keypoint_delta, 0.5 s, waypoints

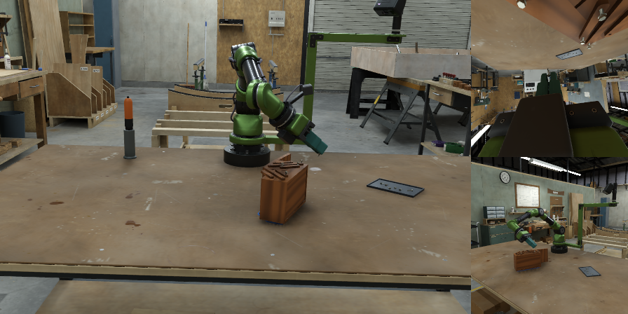R 223 290 1184, 74 62 25, -37 8 92, 6. Camera 473, 1 26 97, 100 -3 0

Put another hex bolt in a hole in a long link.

R391559516541404407567401398
